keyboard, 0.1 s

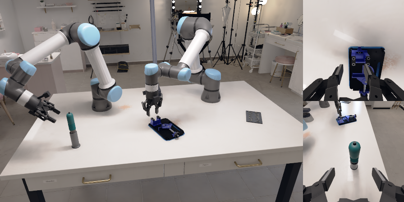R -519 585 1052, 73 68 9, 12 0 -99, 85. L -12 678 1245, 0 100 0, 86 0 52, 51. Camera 785, -1 44 90, 100 3 0

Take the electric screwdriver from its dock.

L> a1 r3 w1
